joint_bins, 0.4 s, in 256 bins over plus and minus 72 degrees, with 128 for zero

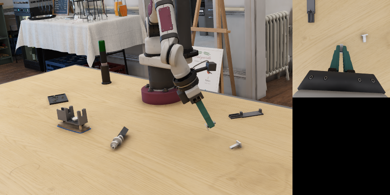R joints -52 50 88 15 61 51, 193 403 51, -38 18 -91, 59 80 -9, 9. Camera 1064 1154 505, -62 -73 -30, -74 66 -9

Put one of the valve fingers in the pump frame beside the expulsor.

153 149 112 151 164 81 1
